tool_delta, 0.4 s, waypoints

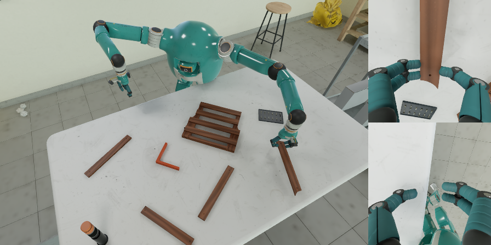R -367 942 1030, -1 100 0, -60 -1 80, 44, tips 0 -31 130, 12 30 131, -12 30 131. L 504 1008 672, 0 100 0, -100 0 -6, 30, tips 0 25 129, 12 -22 131, -12 -22 130. Base. Camera 1065, -1 77 64, 100 1 0

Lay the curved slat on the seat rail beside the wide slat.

R500500500500500500501t500500500i500499500m500500500 L419626458504502460485t500483491i500515494m500513494 B500500500
